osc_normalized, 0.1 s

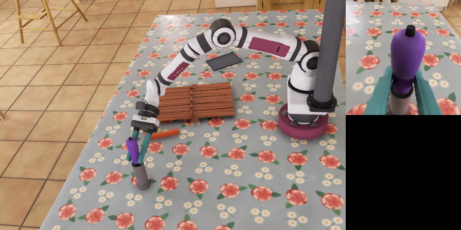R 520 343 134, 15 85 -51, 98 -18 0, 29. Camera 111 1071 959, 26 -73 -64, -97 -22 -14

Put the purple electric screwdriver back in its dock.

[0.000, 0.000, 0.000, 0.000, 0.000, 0.000, -0.26]
